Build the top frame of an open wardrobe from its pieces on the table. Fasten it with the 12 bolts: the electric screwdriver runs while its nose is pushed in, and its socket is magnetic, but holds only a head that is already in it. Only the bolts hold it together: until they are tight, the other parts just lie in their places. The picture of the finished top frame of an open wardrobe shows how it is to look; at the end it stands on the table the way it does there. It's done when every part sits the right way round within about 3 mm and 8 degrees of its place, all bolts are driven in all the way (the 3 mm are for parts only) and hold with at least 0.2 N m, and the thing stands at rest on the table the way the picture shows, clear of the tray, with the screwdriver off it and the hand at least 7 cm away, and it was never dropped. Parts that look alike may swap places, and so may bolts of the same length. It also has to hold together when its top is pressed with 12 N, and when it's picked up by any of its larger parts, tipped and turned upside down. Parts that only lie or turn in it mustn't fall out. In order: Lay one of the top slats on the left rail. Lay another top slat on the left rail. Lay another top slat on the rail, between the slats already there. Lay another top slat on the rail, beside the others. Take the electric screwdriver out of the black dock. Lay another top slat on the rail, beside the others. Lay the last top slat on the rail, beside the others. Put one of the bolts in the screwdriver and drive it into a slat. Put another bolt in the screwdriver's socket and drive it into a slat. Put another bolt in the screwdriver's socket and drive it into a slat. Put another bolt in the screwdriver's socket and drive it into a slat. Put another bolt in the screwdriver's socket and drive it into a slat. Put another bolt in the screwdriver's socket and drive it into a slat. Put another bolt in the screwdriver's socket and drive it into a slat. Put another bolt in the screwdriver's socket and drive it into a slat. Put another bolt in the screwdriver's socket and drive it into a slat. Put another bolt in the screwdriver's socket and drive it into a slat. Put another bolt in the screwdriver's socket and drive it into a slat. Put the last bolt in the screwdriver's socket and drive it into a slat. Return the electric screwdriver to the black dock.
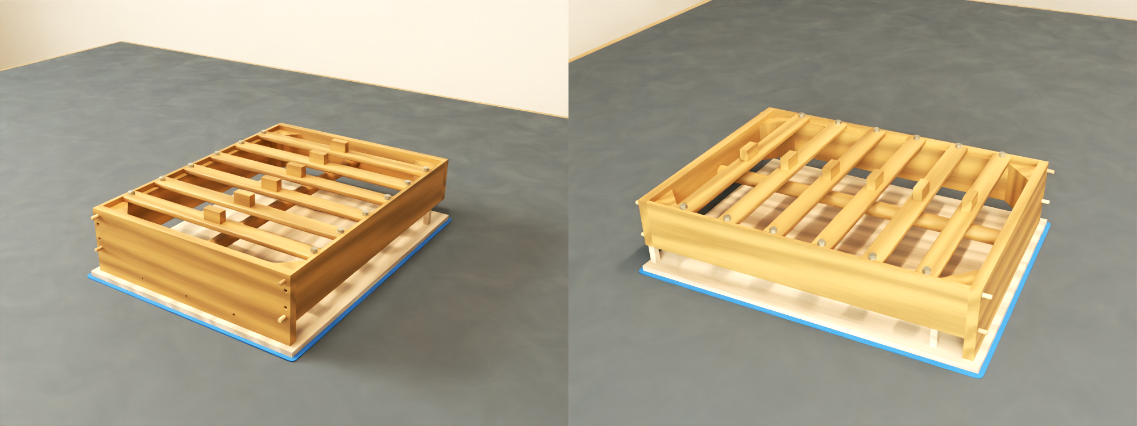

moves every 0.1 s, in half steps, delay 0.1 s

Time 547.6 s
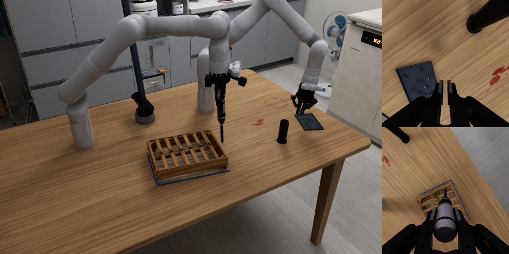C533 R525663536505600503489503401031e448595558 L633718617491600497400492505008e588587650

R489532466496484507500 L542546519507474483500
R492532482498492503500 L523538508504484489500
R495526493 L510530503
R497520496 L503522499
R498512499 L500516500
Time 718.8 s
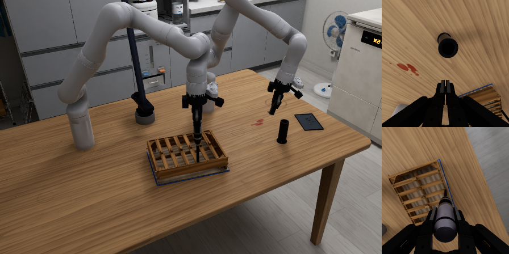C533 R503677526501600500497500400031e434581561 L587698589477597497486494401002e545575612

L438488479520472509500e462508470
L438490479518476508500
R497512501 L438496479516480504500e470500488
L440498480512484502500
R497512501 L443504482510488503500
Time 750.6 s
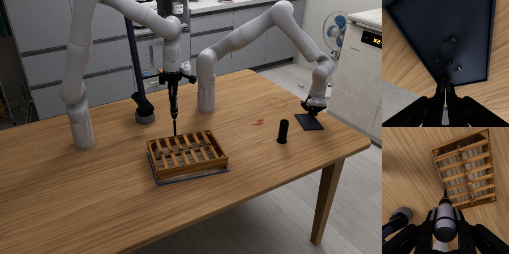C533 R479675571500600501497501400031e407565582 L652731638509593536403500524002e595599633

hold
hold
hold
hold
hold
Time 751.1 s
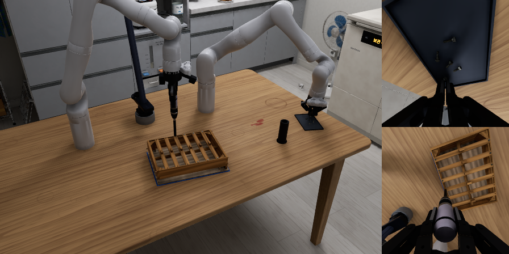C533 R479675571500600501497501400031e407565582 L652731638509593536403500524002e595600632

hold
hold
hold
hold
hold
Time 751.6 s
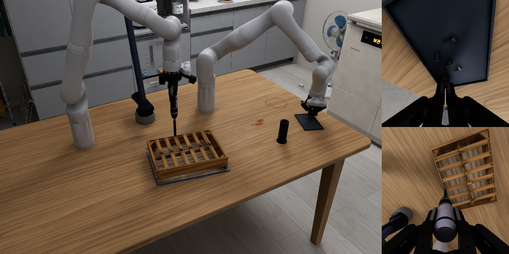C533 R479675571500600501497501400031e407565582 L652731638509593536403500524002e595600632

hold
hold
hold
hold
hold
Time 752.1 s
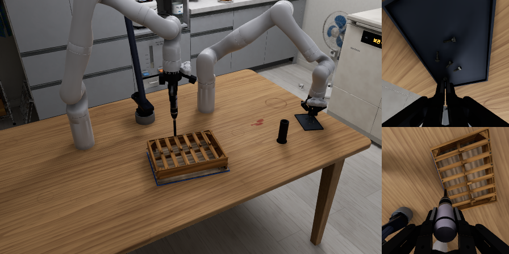C533 R479675571500600501497501400031e407565582 L652731638509593536403500524002e595600632

hold
hold
hold
hold
hold
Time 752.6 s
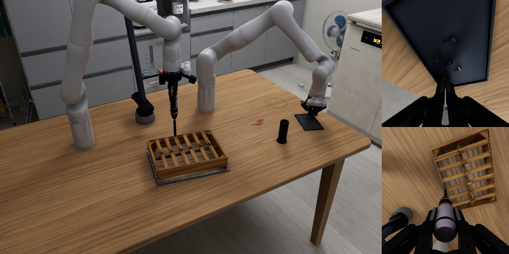C533 R479675571500600501497501400031e407565582 L652731638509593536403500524002e595600632

hold
hold
hold
hold
hold
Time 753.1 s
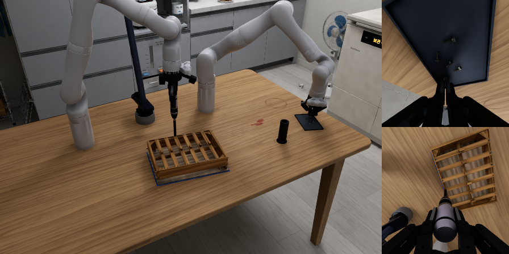C533 R479675571500600501497501400031e407565582 L652731638509593536403500524002e595600632

hold
hold
hold
hold
hold
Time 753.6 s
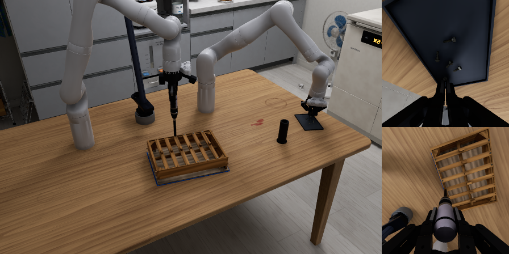C533 R479675571500600501497501400031e407565582 L652731638509593536403500524002e595600632

hold
hold
hold
hold
R498504499 L500494500
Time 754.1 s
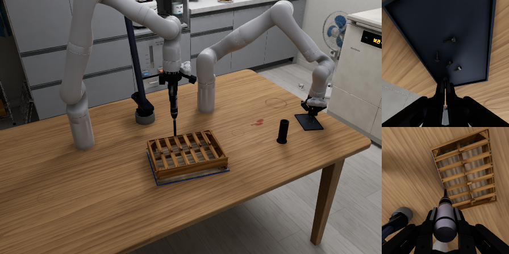C533 R479675571500600501497501400031e407565582 L652731638509593536403500524002e595600632

R496508500 L500478500
R496512500 L497456498
R496514500 L489440491499502502500
R496514500 L476438486
L464442478500504504500
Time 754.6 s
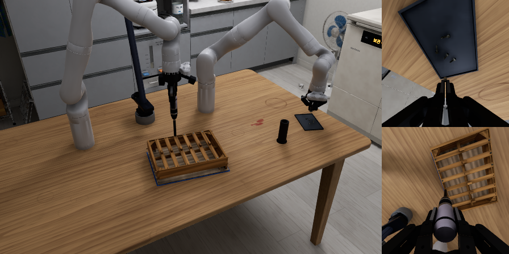C533 R478676571501600501497501400031e407565582 L650719637509593536403500525002e590592635

R496512500 L455452470498506508500
L448460466495508509500
L446468465494510510500
L443474463493512512500
L440480464493514512500
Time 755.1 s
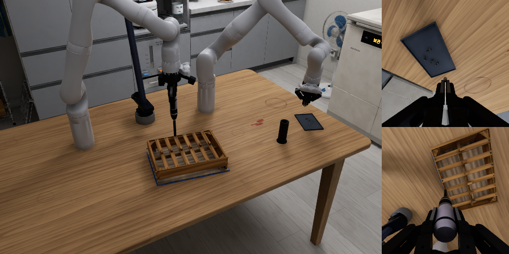C533 R478676571501600501497501400031e407565582 L636709628504595531406493533002e581584637

L439482462490516513500
R497512501 L439486462489518517500
L439486462488520518500
L437486461485522519500
L437486461485524519500
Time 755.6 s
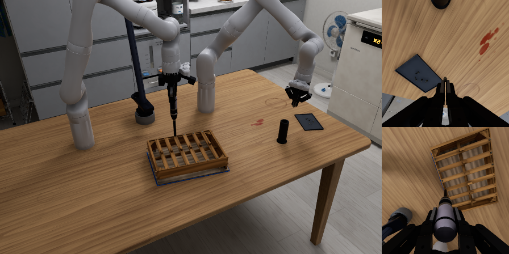C533 R478676571501600501497501400031e407565582 L619705617496598521415485550002e575578641

L438486463483524518500
L436486462483524518500
R496512500 L436488462481524517500
L437486461481524517500
L438488463480524516500
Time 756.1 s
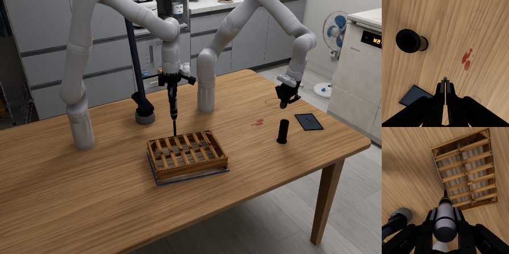C533 R478677571502600501497501400031e407565582 L602701607484598508431483571002e572575648

L438486463480524516500
L437486461481524514500
L437484461482522513500
R497512501 L438486463483520511500
L440486464483518509500
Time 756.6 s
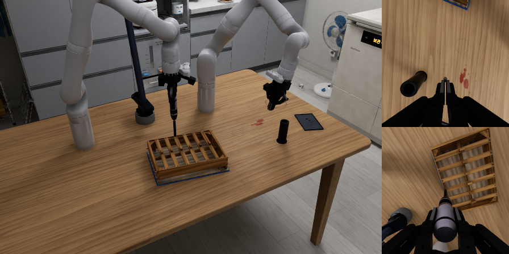C533 R478677571501600501497501400031e407565582 L587697598474597497448489585002e571574652

L437488461483514509500
R496512500 L438486459487512507500
L437490461490512506500
L436496462491510504500
L442504468491506504500
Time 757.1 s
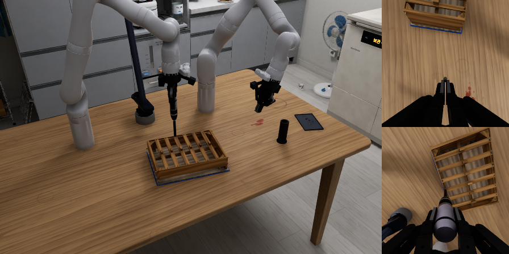C533 R478677571501600501497501400031e407565582 L569695587467594489461497592002e568572652

L454508472494504503500
R496512500 L467512482496504503500
L476514486
L486514492
L493512496
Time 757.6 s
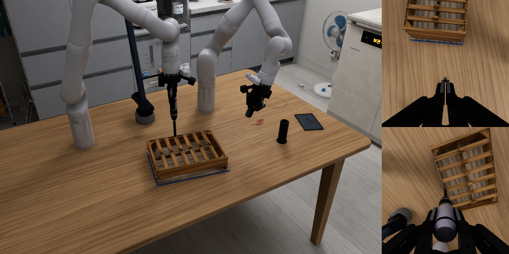C533 R478677571502600501497501400031e407565582 L560697582465593487463499593002e569573649

R497512501 L498508499
L498504499
hold
hold
hold
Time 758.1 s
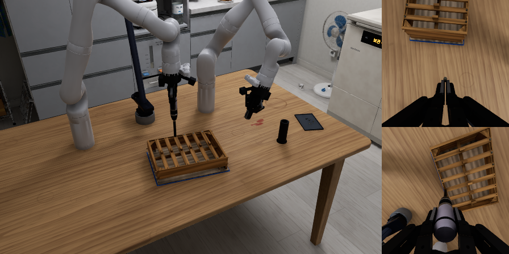C533 R478677571501600501498501400031e407565582 L560699581465593487463500593002e569573649

hold
hold
hold
hold
hold
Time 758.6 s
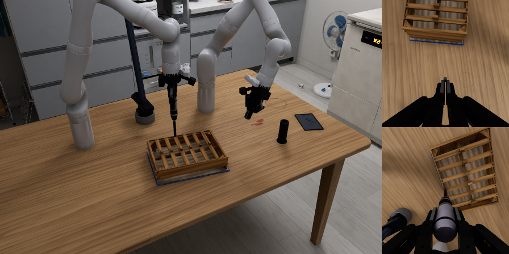C533 R478677571501600501497501400031e407565582 L560699581465593487463500593002e569573649

hold
hold
hold
hold
hold
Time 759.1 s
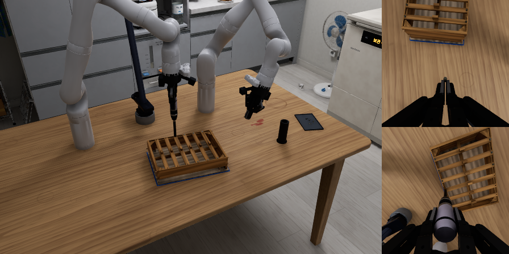C533 R478677571501600501497501400031e407565582 L560699581465593487463500593002e569573649

hold
hold
hold
hold
hold
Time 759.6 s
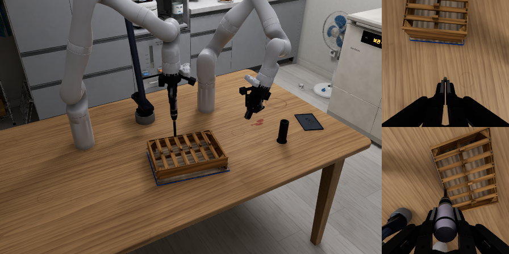C533 R478677571501600501497501400031e407565582 L560699581465593487463500593002e569573649

hold
hold
hold
hold
hold
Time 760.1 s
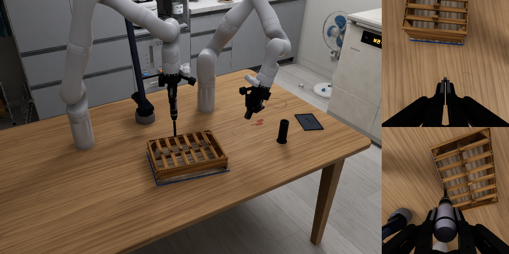C533 R478677571501600501497501400031e407565582 L560699581465593487463500593002e569573649

hold
hold
hold
hold
hold
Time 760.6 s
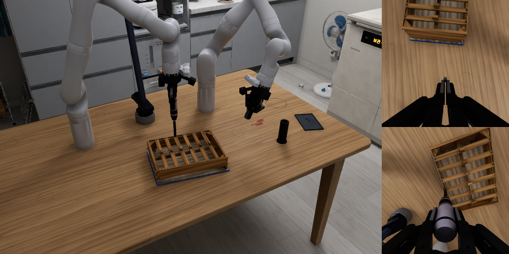C533 R478677571501600501497501400031e407565582 L560699581465593487463500593002e569573649

hold
hold
hold
hold
hold
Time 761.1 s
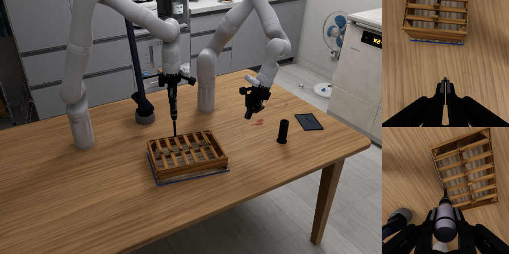C533 R478677571501600501497501400031e407565582 L560699581465593487463500593002e569573649

hold
hold
hold
hold
R496504500
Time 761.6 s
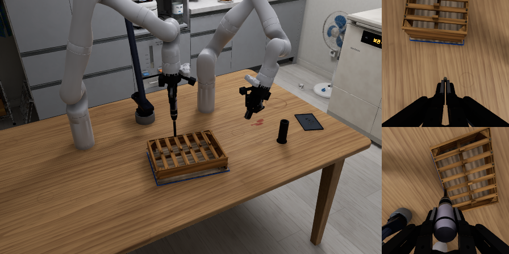C533 R478677571501600501497501400031e407565582 L560699581465593487463500593002e569573649

R496490500
R502472501
R517452503500500500500
R542438503502500497500
R561444502504500493500
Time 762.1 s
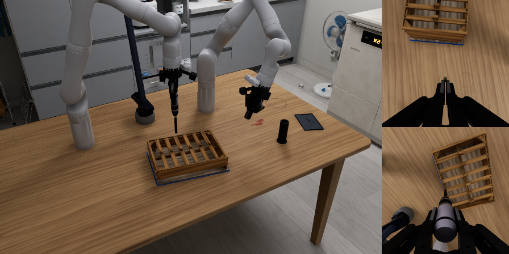C533 R482668571502600501497501400031e407565582 L560699581465593487463500593002e569573649

R572454499506500485500
R573460497508500477500
R567470491511500472500
R560478490513500468500
R557480488514500467500
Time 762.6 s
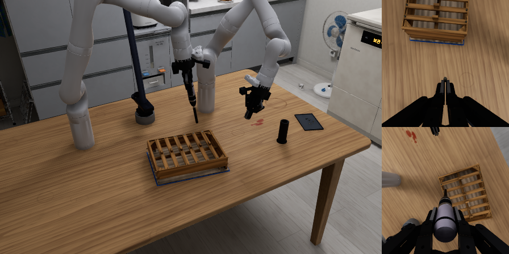C533 R500660570521597509498510401031e408565578 L560699581465593487463500593002e569573649

R558482491515500465500
R560482490514500467500e486496488
R566484493512500470500
R571484496509502475500
R573488500506502481500
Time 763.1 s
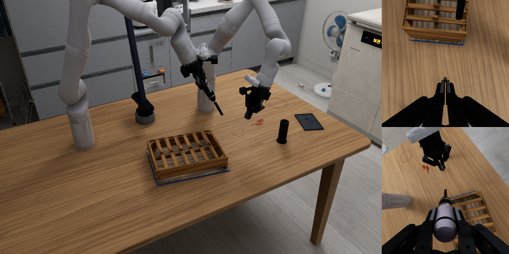C533 R517656568546587520502521402031e408565574 L560699581465593487463500593002e569573649

R568490506505500487500
R553498504502500492500
R537502504
R520504504
R510506503
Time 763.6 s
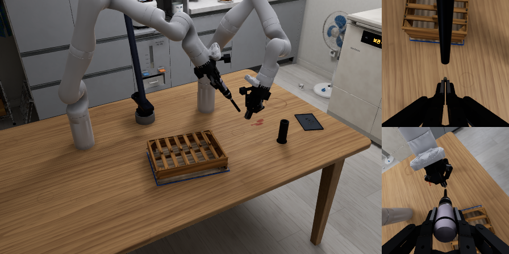C533 R529656569551583521504523403031e415568573 L560699581465593487463500593002e569573649

hold
hold
hold
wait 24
R502500501
R505508503
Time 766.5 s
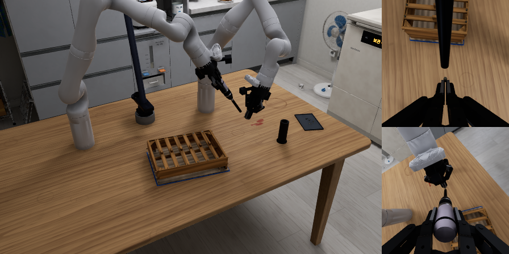C533 R530656569552583521504523403031e416569572 L560699581465593487463500593002e569573649

R510518506
R514526508
R517526507
R513522505
R509512505
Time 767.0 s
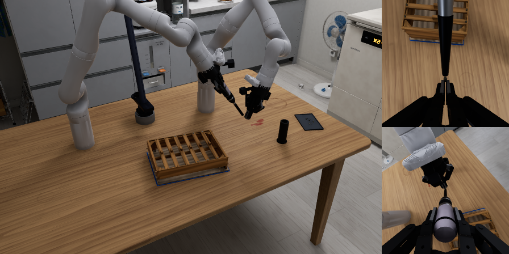C533 R533663571551583521504523403031e420571572 L560699581465593487463500593002e569573649

R505506503 L500498500
R503506502
R503506502
R503504502
R502504501497494498500
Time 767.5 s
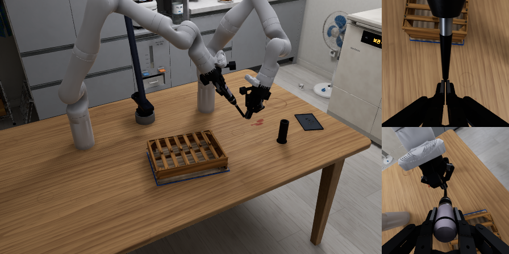C533 R534664571552583521504523403031e421571572 L560698581466593487463500593002e569573649

R502504501493486496500
R502504501487478495500
R502504501483470493500
R502504501480468491500
R503504499480468491500 L498498499
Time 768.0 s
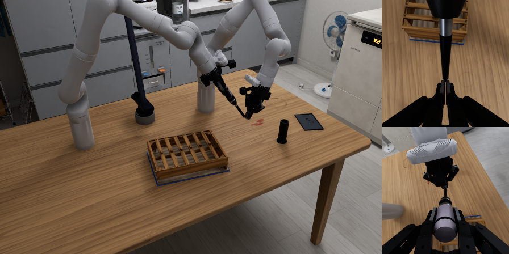C533 R534664571552583522525509404031e421572570 L560699581466593487463500593002e569573649

R502502501479466493500
R501502498481466494500
R501502498482468492500
R502502501480468491500
R502502501480468491500
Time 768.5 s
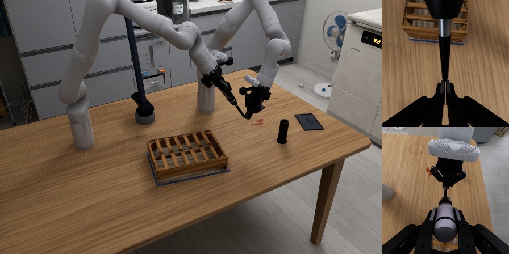C533 R535664571551583522553489416031e421572567 L560699581466593487463500593002e569573649

R502502501480468491500e504502497
R501502498482468492500
R502502501479468493500
R502502501479468493500
R503502502479466493500
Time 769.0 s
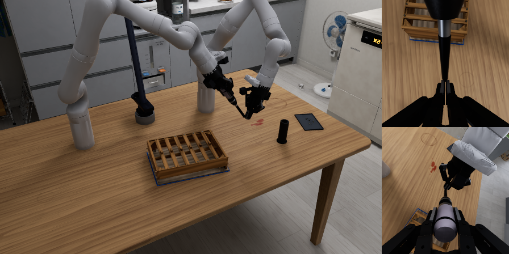C533 R535664571551583521573471439031e420572566 L560699581466593487463500593002e569573649

R503504499482466492500
R502504501482470492500
R501504503490482494500
hold
hold
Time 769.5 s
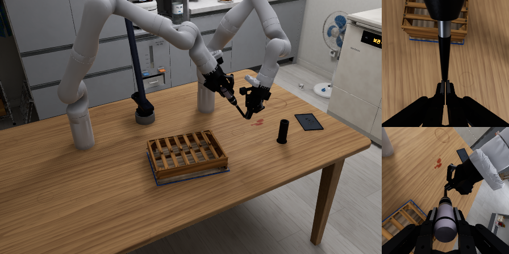C533 R535664571551583521582460459031e420572563 L560699582466593487463499593002e569573649

R502504501500500500500
hold
hold
hold
hold
hold
hold
hold
hold
L498496499
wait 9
R502502501
R500500500
R497496498500500500500
R496496500
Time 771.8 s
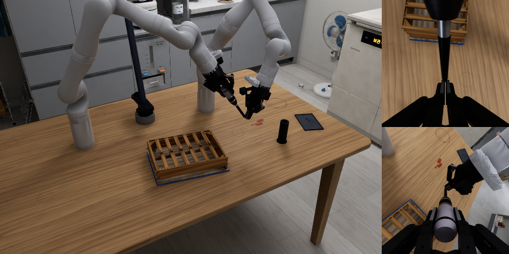C533 R535664571551583521582460460031e420572563 L560699581466593487463500593001e569573649

hold
R502498501
R502502501
R502502501504506500500
R502504501508512502500
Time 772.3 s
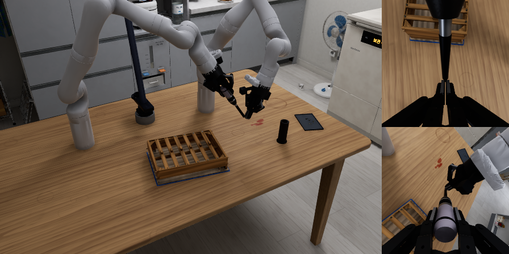C533 R534664571551583521582460459031e420572563 L560698581466593487463500593001e569573649

R502502501513522505500
R502502501517528507500
R502500501519532506500
R502500501521532507500
R502500501521534507500
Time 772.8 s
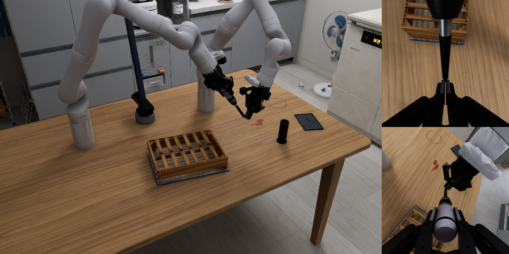C533 R534664571551583522572472436031e420572565 L560699581466593487463500593001e569573649

R502500501521534507500
R499502502519532506500
R501502503518532508500
R502500501518532508500
R502502501520532509500
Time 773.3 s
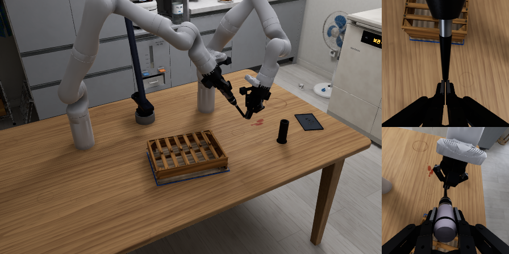C533 R534664571551583521551491414031e421572568 L560699581466593487463499593001e569573649

R500502500521532507500
R500502500519532506500
R502502501518532508500
R502502501518534508500
R502504501520534509500
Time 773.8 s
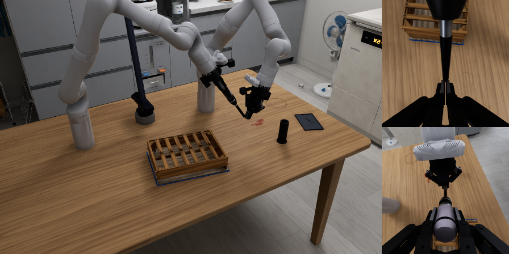C533 R534664571552583522523511403031e421572570 L560699581466593487463499593002e569573649

R500504500518532508500e506502517
R502502501511520504500
R500500500503508502500
hold
hold
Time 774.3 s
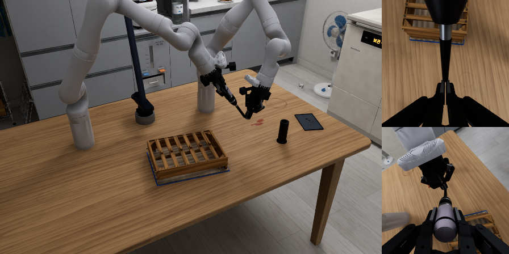C533 R535665572552583521504523403031e422572572 L560699581466593487463500593002e569573649

R500502500
hold
hold
hold
hold
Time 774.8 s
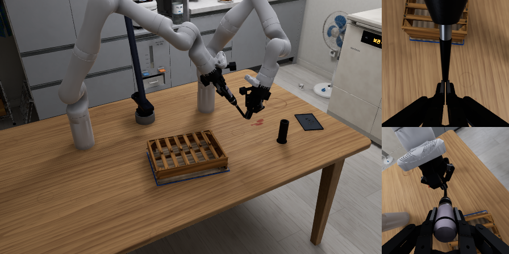C533 R535665572552583521504523403031e421572572 L560699581466593487463500593002e569573649

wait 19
L500500500499500502514
L500500500499500502508
hold
hold
R500490500 L503496502
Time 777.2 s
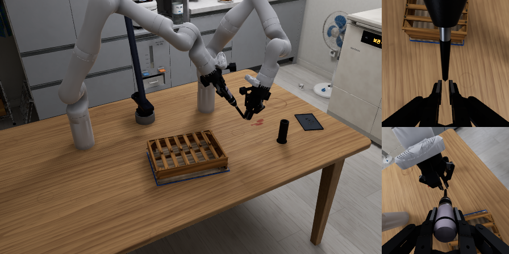C533 R535666571552583521504522403031e422572572 L560699581465593486463500593014e569573649

R491482495 L509486505
R480478487 L522478510
R465480469500500500500 L546482524499498497500
R453486458500500504500 L570494539502496497500
R447490448499500506500 L583508548502496497500
